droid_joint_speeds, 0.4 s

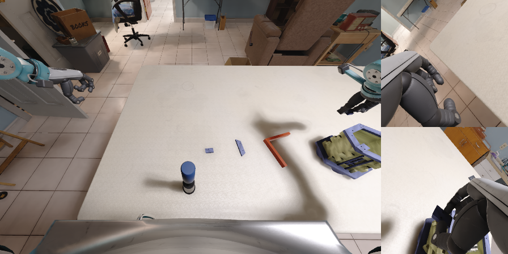R joints 62 74 -46 94 44 -100 92, 481 -578 164, -1 0 -100, 14 -99 -1, 7, tips 17 32 106, 18 63 107, 6 44 66. L joints 103 78 -91 104 79 -55 19, 541 395 190, 0 0 -100, -98 19 0, 19, tips 17 -24 106, 17 -71 108, 6 -44 74. Torso joints 241. Base. Head 0 55. Camera 168 0 524, 57 0 -82, 0 -100 0

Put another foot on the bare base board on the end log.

[-0.11, 0.10, 0.05, -0.35, 0.04, 0.00, 0.21, 0.96, 0.000, 0.000, 0.000, 0.002, 0.000, -0.002, 0.000, 0.000, 0.000, 0.00, 0.00, 0.00, 0.00, 0.00, 0.00, 0.00, 0.81, 0.000, 0.000, 0.000, 0.000, 0.000, 0.000, 0.000, 0.000, 0.000, 0.000, 0.000, 0.000, 0.000, 0.00, 0.00]
